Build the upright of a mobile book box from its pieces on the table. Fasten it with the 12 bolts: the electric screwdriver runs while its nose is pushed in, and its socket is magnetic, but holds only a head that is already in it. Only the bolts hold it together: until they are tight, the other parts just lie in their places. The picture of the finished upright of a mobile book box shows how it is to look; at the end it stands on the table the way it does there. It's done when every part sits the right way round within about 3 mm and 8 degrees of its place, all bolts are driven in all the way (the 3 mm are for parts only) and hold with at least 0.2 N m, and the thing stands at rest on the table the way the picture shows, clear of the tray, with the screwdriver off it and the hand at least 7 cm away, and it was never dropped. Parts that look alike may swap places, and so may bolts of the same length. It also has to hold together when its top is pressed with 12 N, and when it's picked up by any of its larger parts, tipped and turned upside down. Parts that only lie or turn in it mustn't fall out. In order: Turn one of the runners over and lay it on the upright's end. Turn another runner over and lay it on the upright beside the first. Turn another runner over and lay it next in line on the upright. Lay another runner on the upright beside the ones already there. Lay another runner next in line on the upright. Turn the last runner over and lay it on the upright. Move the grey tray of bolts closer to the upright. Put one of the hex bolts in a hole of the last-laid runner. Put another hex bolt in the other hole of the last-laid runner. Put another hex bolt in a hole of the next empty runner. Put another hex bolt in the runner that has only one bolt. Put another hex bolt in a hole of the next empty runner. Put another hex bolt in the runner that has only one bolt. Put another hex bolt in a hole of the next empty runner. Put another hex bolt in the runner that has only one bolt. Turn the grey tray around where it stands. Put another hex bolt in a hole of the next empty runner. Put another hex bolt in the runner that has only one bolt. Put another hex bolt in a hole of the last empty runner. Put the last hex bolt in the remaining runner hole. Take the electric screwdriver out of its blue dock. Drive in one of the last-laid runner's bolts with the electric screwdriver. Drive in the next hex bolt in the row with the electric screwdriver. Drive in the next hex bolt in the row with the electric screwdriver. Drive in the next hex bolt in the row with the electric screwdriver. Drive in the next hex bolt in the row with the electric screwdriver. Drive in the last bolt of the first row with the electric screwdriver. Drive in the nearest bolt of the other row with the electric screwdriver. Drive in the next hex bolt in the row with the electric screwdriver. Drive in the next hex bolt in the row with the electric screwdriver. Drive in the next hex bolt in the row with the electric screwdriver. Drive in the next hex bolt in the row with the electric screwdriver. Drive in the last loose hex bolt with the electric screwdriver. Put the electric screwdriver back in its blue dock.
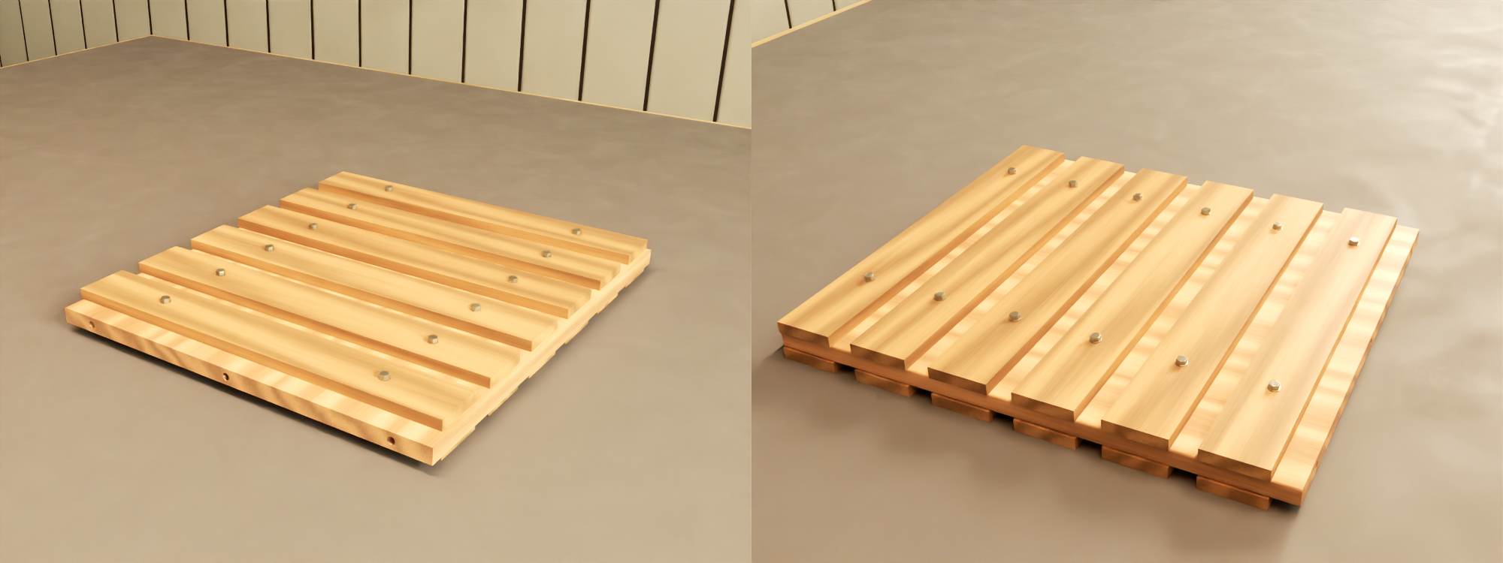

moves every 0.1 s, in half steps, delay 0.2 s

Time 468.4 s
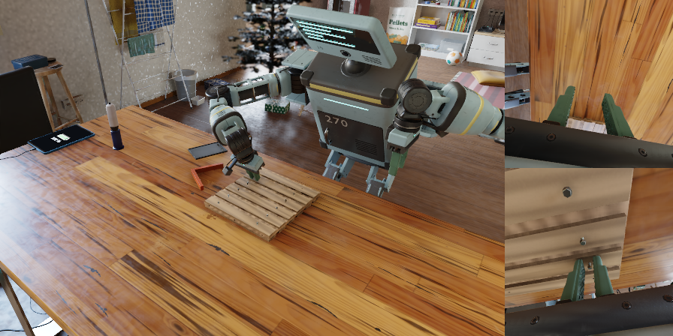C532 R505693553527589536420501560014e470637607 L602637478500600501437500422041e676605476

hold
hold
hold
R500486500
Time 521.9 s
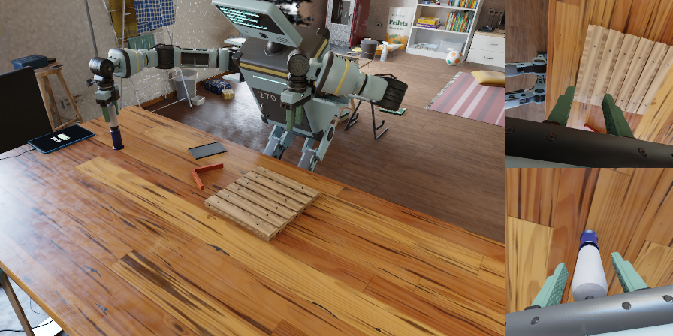C532 R355666623500600501515500599065e402617683 L537637547500600501437500422041e611606544

R500500500
hold
R500500500500500500460
R500500500500500500460
R500500500500500500460
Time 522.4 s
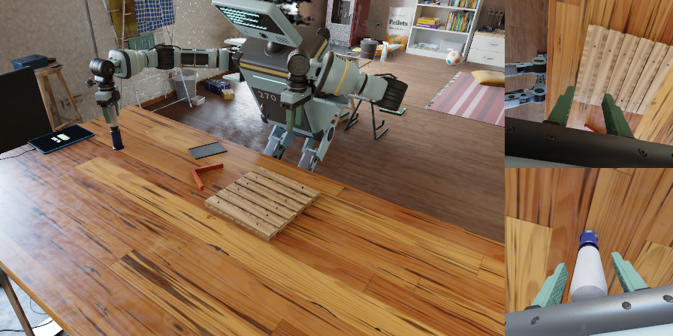C532 R355666623500600500515500599050e402617683 L537637547500600501437500422041e611606544

R500500500500500500460
R500500500500500500490
R500500500500500500490
R500500500500500500490
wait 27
R500484500
R500462500
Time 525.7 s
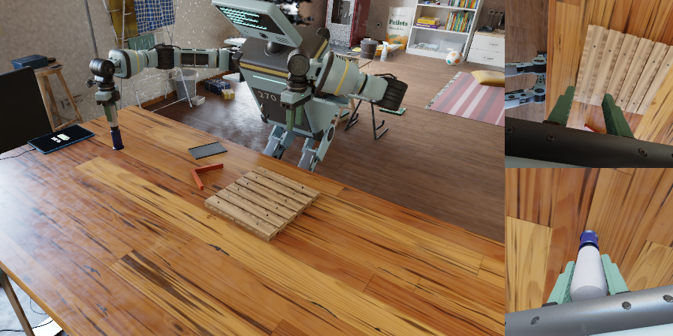C532 R355666623499600500515500599037e402617683 L537637547500600501437500422041e611606544

R500430500
R502410500
R502398498
R505400495
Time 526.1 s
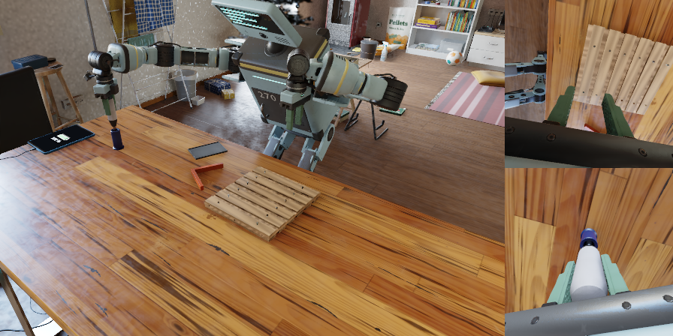C532 R354653623500600500515500599037e403612681 L537637547500600501437500422041e611606544

R526420480
R554450461
R573478447
R578496441e503494493
